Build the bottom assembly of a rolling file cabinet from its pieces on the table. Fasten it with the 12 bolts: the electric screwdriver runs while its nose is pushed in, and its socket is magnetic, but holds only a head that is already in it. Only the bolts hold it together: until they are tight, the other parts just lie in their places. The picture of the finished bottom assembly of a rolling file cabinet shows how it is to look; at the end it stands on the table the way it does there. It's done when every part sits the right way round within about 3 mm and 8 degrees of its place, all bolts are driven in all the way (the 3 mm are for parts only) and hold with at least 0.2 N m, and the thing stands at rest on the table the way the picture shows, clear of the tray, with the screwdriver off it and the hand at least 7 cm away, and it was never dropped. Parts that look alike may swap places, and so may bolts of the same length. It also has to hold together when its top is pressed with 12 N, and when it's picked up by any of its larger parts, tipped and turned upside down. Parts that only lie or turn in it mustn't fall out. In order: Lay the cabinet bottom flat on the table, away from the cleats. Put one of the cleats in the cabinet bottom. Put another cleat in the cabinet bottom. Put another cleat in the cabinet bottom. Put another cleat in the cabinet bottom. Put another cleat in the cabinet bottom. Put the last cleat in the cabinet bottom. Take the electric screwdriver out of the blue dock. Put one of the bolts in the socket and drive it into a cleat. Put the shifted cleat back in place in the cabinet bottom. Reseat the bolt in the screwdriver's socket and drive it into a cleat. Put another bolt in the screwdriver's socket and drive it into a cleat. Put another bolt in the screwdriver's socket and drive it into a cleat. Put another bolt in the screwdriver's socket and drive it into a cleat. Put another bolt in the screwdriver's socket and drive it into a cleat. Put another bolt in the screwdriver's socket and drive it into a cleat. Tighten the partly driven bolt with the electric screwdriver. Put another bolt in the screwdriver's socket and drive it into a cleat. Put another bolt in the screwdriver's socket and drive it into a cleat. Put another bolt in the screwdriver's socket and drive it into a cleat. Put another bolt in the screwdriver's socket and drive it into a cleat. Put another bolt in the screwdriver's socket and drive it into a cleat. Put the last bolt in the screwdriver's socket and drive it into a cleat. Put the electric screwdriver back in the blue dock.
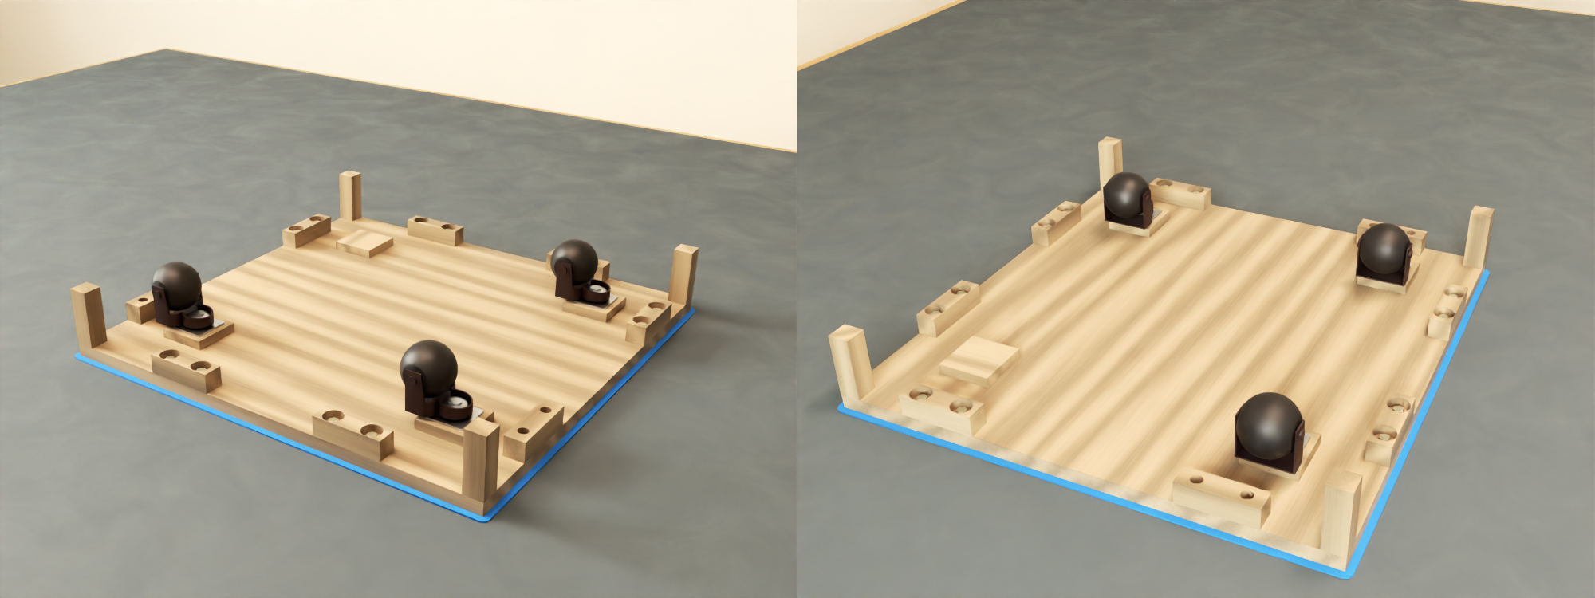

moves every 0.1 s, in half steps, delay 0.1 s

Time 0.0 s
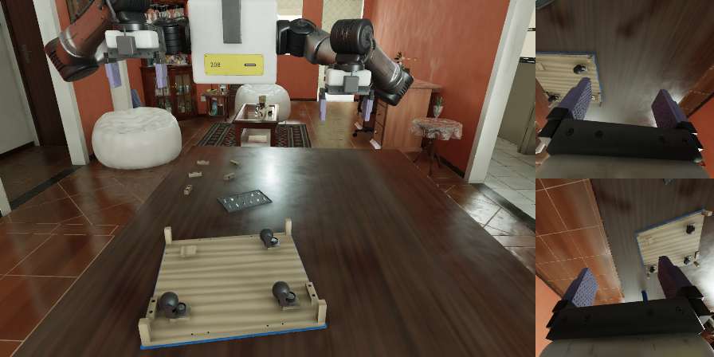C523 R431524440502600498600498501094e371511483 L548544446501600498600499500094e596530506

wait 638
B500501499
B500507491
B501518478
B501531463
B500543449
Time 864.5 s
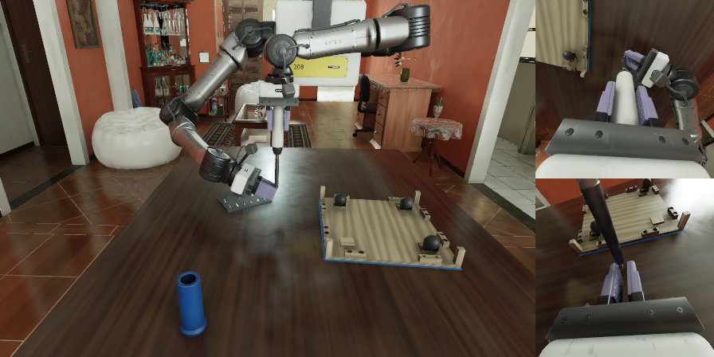C523 R509594452591539482481498402011e426560529 L511552454498600499400498501030e589493471

hold
L498498499
hold
hold
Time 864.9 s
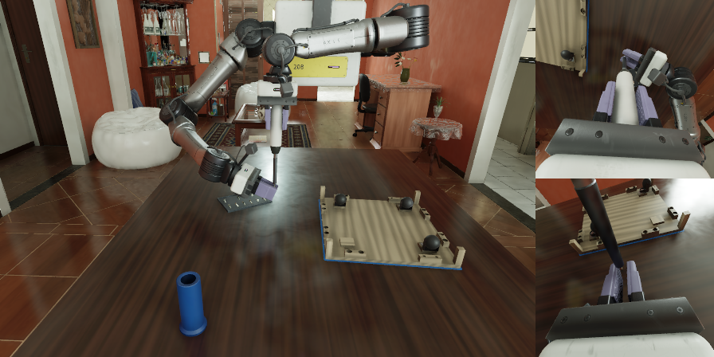C523 R509594452591539482481498402011e426560529 L510552454497600499400497501030e588493471

hold
hold
hold
hold
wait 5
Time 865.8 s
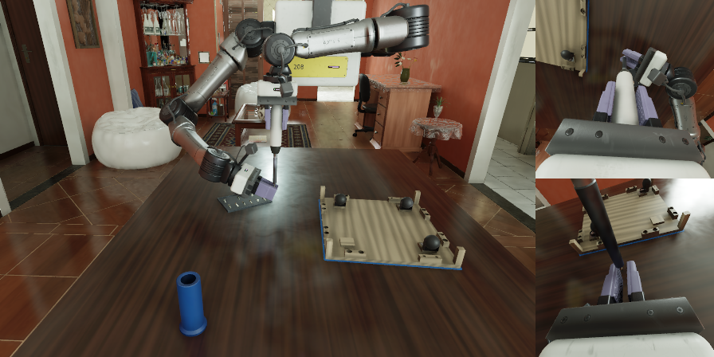C523 R509594452591539482481498402011e426560529 L510551454497600499400497501030e588493471

hold
hold
hold
hold
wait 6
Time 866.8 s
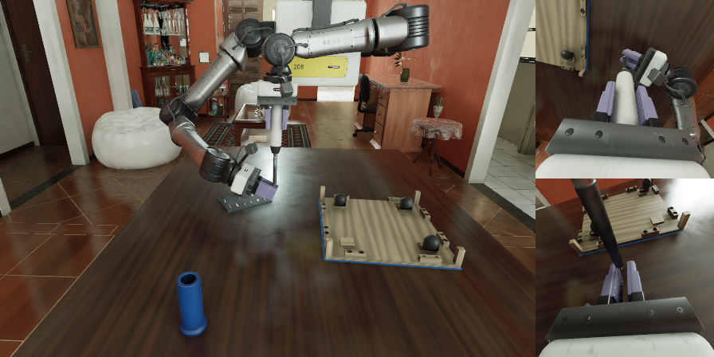C523 R509594452591539482481498402011e426560529 L510552454497600499400497501030e588493471

hold
hold
hold
hold
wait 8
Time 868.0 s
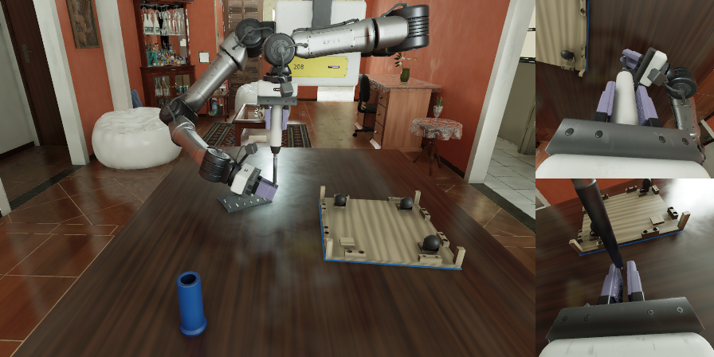C523 R509594452591539482481498402011e426560529 L510551454497600499400497501030e588493471

hold
hold
hold
hold
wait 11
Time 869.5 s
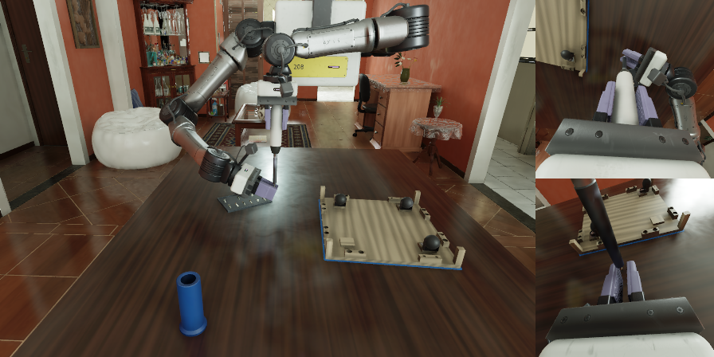C523 R509594452591539482481498402011e426560529 L510551454497600499400497501030e588493471

hold
hold
hold
hold
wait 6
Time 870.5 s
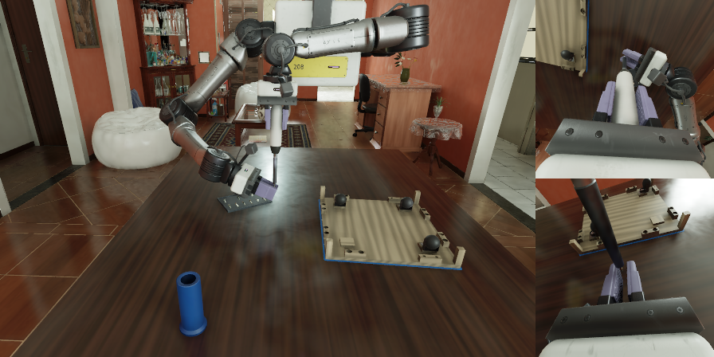C523 R509594452591539482481498402011e426560529 L510551454497600499400497501030e588493471

hold
hold
hold
hold
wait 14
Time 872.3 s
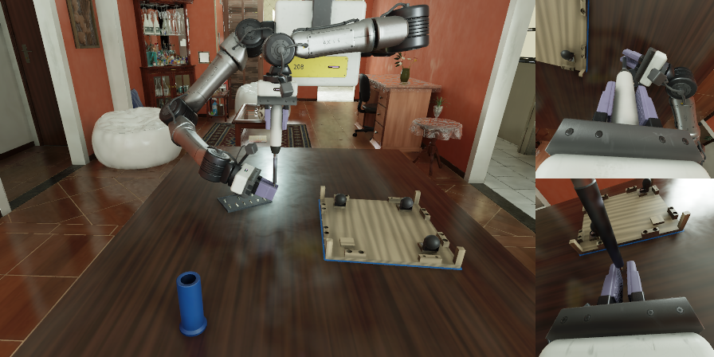C523 R509594452591539482481498402011e426560529 L510551454497600499400497501030e588493471

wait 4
L499500497
L499500496
hold
hold
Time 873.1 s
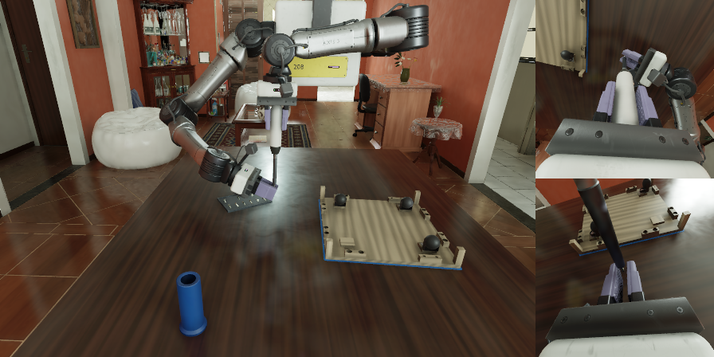C523 R509594452591539482481498402011e426560529 L510552454497600499400497501030e588493471

hold
hold
hold
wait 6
R500500500500500500503
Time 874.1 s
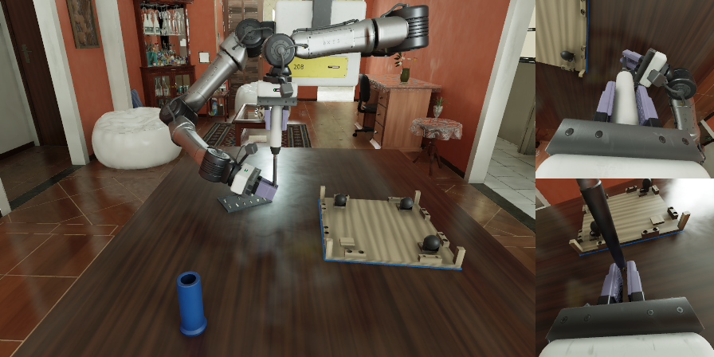C523 R509594452591539482481498402011e426560529 L510552454497600499400497501030e588493471

hold
hold
hold
R500500500500500500494
hold
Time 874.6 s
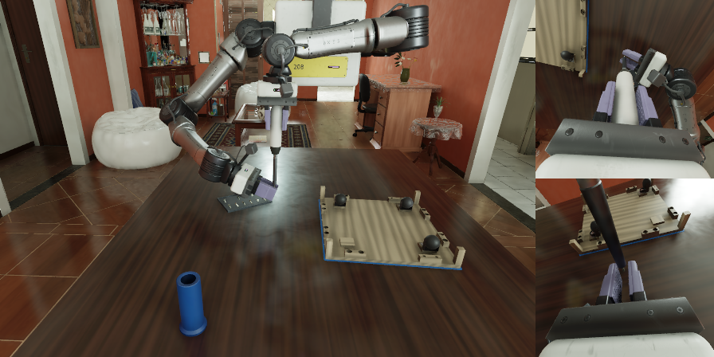C523 R509594452591539482481498402014e426560529 L510552454497600499400497501030e588493471

hold
hold
hold
hold
R501500498500500500494
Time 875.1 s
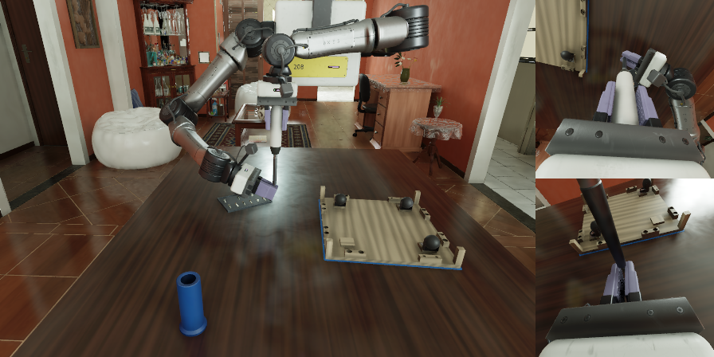C523 R509594452591539482481498402006e426560529 L510552454497600499400497501030e588493471

hold
hold
hold
hold
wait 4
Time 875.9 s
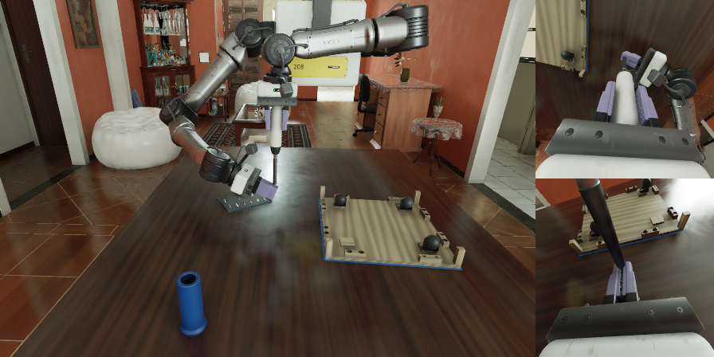C523 R509594452591539482481499402001e426560529 L510552454498600499400498501030e588493471

hold
hold
hold
hold
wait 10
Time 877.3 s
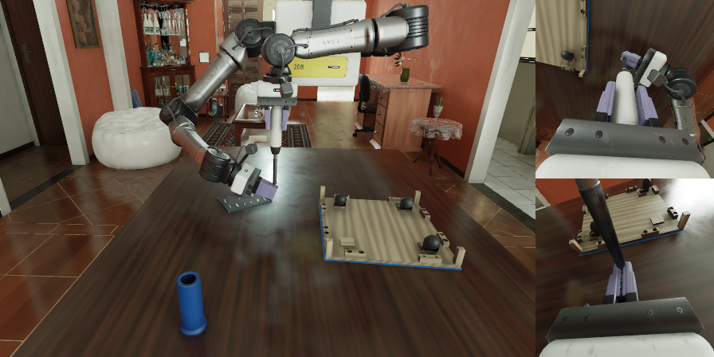C523 R509594452591539482481499402001e426560529 L510552454498600499400498501030e588493471

hold
hold
hold
hold
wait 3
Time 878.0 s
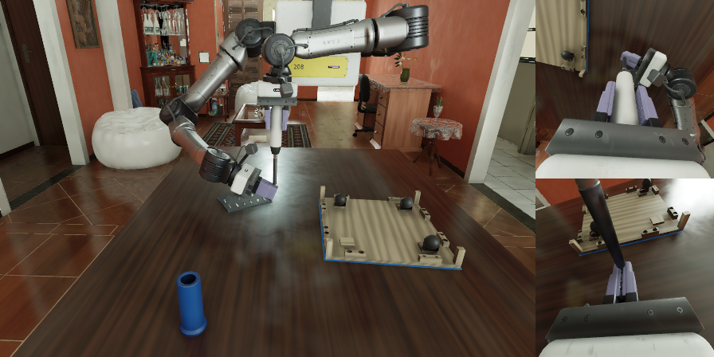C523 R509594452591539482481499402001e426560529 L510552454498600499400498501030e588493471

hold
hold
hold
hold
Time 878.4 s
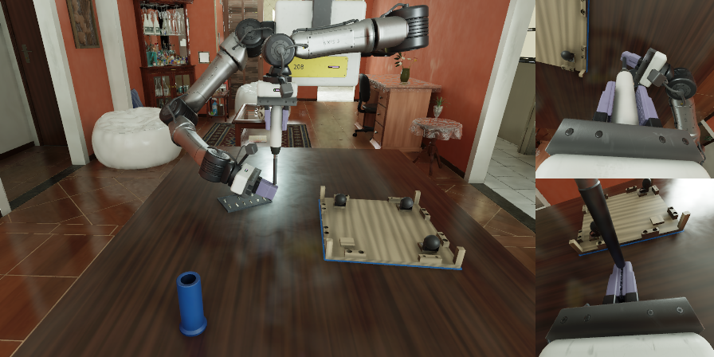C523 R509594452591539482481499402001e426560529 L510552454498600499400498501030e588493471

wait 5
L497496501
L497494501
L497488501
L498482499
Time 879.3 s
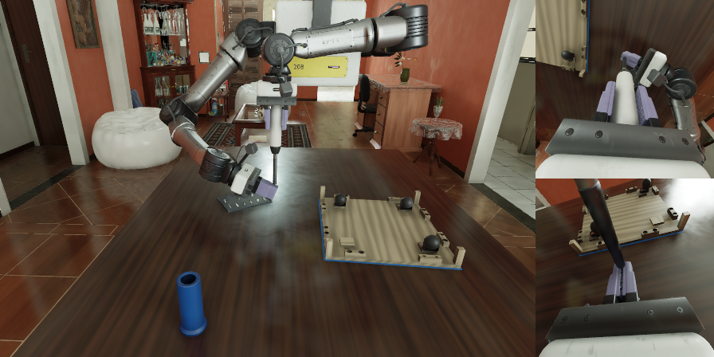C523 R509594452591538482481498402001e426560529 L509551454498600499400498501030e587493471

R500502500 L498474499
L501474498
hold
L500492500
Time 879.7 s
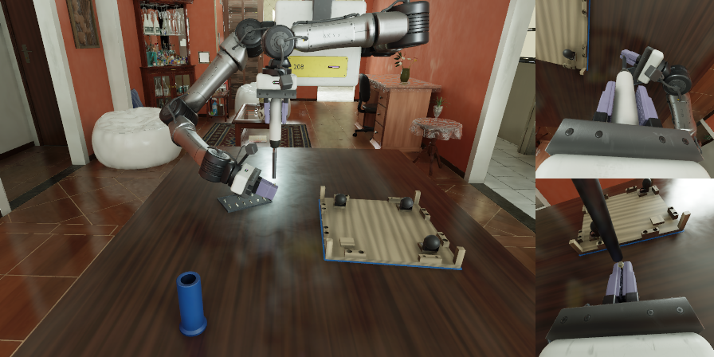C523 R509594452591539482481498402002e426560529 L509547454497600499400497501030e588491471

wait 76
L500500500
L503506499
L503512499
L504516499
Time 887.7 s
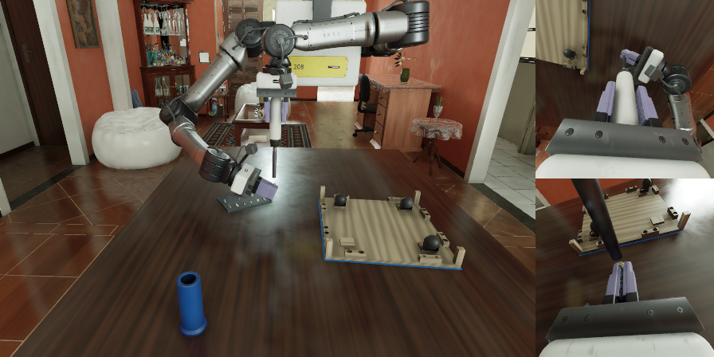C523 R509594452591539482481498402002e426560529 L509547454497600499400497501030e588491471

L502516501
L502510501
L500504500
hold
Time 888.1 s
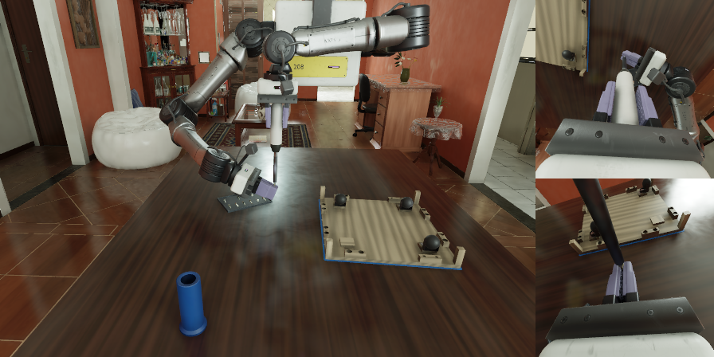C523 R509594452591539482481498402002e426560529 L510550454497600499400497501030e588493471

hold
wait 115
L499498497
L499500497
L499502497
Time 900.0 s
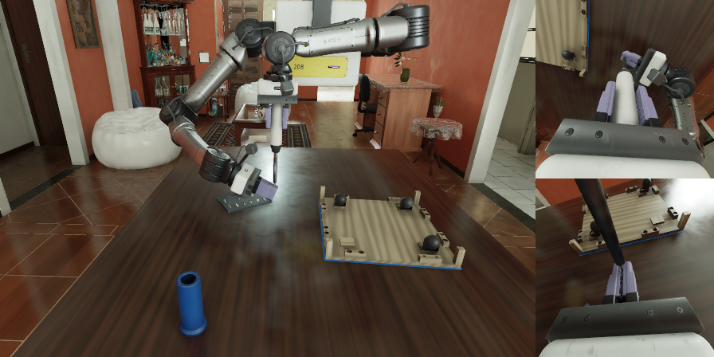C523 R509594452591539482481498402002e426560529 L510551453497600499400497501030e588493471

L501502498
L500502500
L502502501
R500498500500494500500
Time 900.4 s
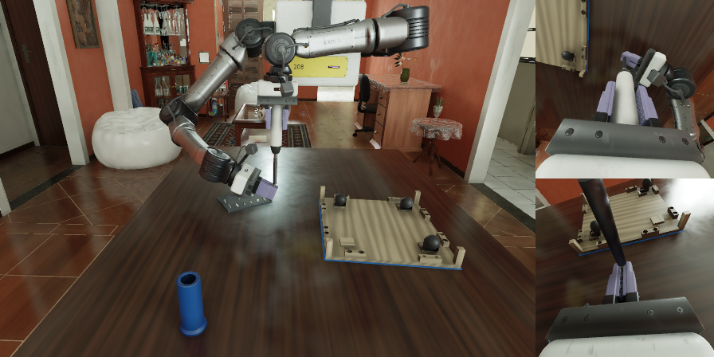C523 R509595452590539482481499402002e426560529 L510551453497600499400497501030e588493471

R500496500500492500500
R501496498500498500500
R501498498500508500500
R500498500498514499500
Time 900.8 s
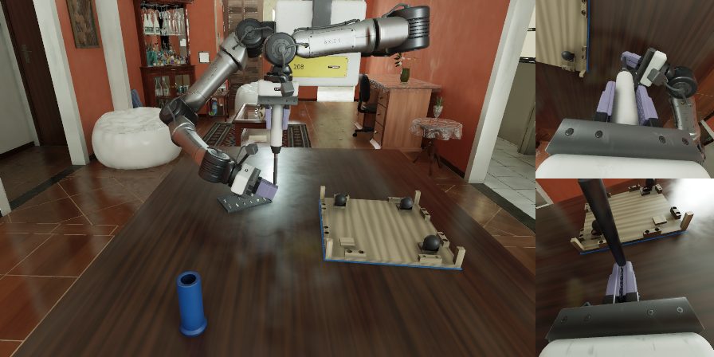C523 R509595452591539484484499401002e426560528 L510551453497600499400497501030e588493471

R497498501499512497500
R498498499501502498500
R499498497500494500500
R501496498500492500500
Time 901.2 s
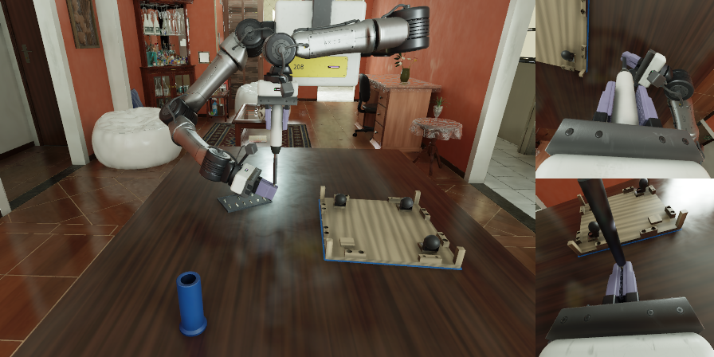C523 R509595453590539480479499402002e426560530 L510551454497600499400497501030e588493471

hold
hold
R500498500
hold
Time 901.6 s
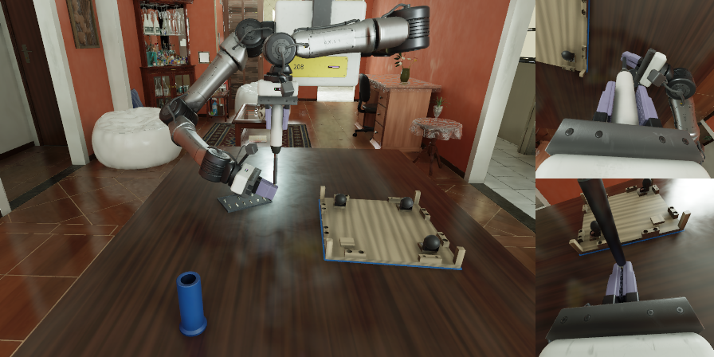C523 R509595452590539482481499402002e426560529 L510551453497600499400497501030e588493471

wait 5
L498500499
L498490499
L496480499
L498472499e497478501
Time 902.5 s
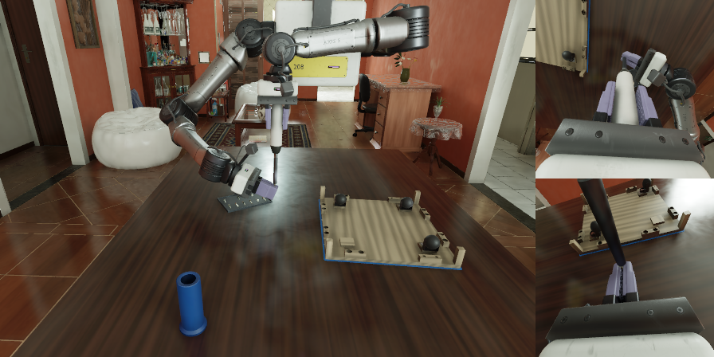C523 R509594452591538482481499402002e426560529 L510551453498600499400498501030e588493471

L499474502
L499482502
hold
hold
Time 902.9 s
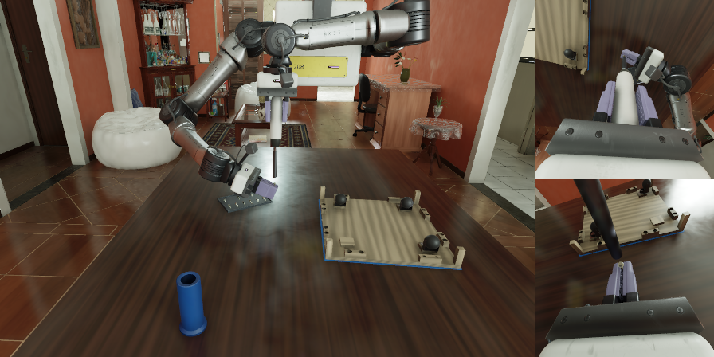C523 R509594452591538482481499402002e426560529 L510546454497600499400497501030e588490471

hold
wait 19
L500506500
L502514501
L502518501
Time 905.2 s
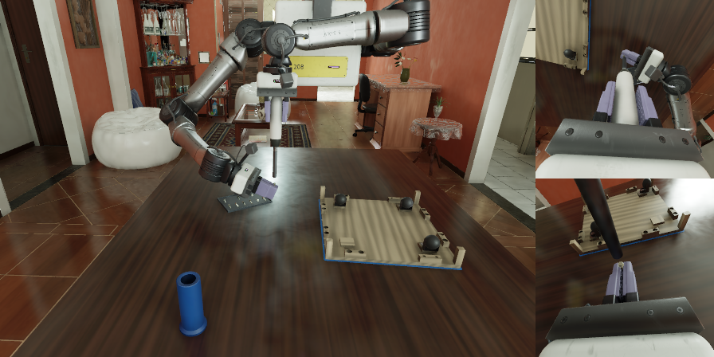C523 R509594452591539482481499402002e426560529 L510547454497600499400497501030e588490471

L501516498
L501512498
hold
hold
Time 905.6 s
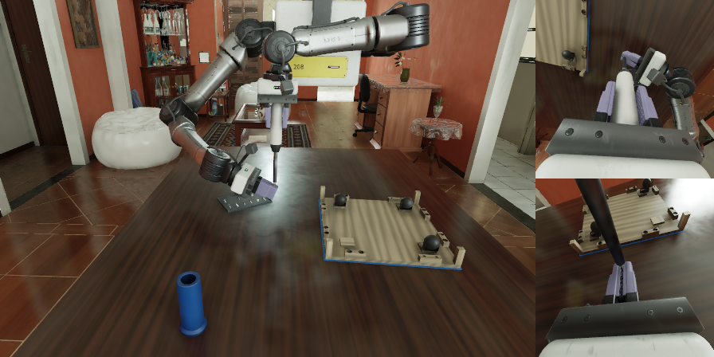C523 R509594452591539482481499402002e426560529 L510550454497600499400497501030e588492471

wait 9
L498500499
L498502499
L500504500
L502504501
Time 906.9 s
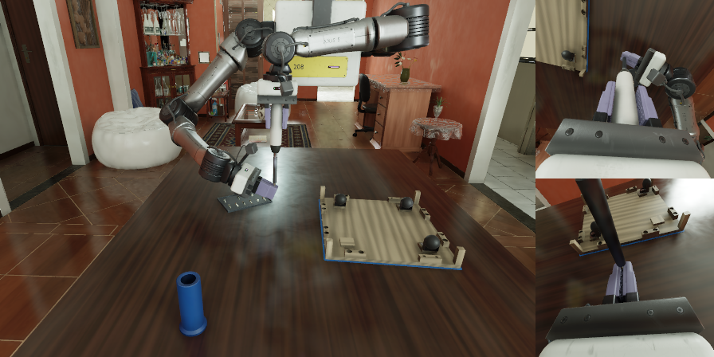C523 R509594452591539482481499402002e426560529 L510551454497600499400497501030e588492471

hold
R500498500500498500500
R500498500500492500500 L500502500
hold
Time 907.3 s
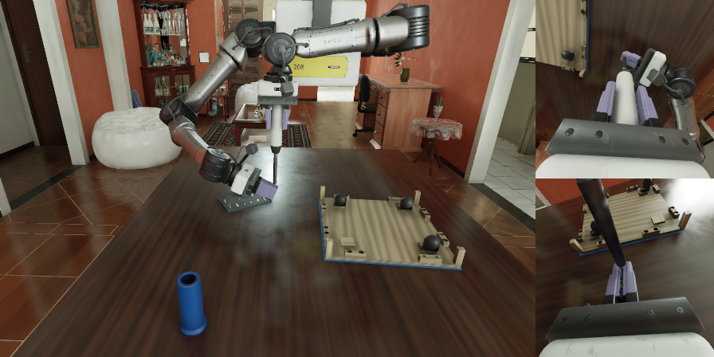C523 R509595453591539483482499402002e426560529 L510551454497600499400497501030e588493471

R499498497498502499500
R499496497498510499500
R498496499500514500500 L500502500
R498496499501510498500
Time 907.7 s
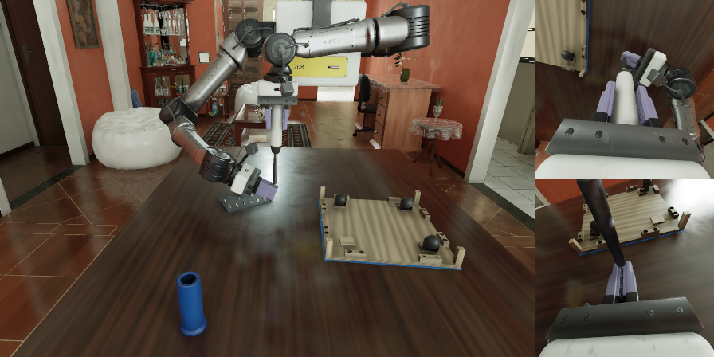C523 R509594452590539481480498402002e426560529 L510551454497600499400497501030e588493471

R501498498501500498500
R503498499500492500500
hold
hold
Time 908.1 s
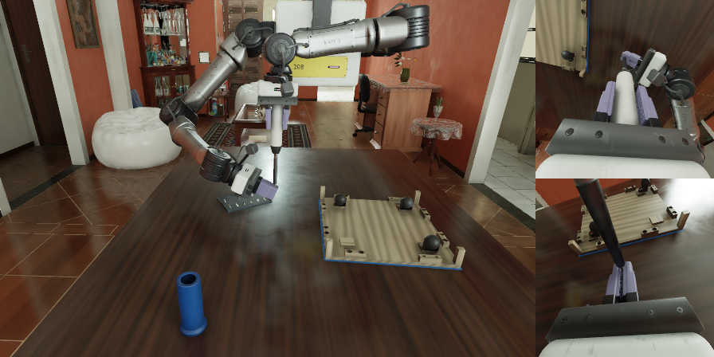C523 R509594452590539482481499402001e426560529 L510551454497600499400497501030e588493471

hold
hold
hold
hold
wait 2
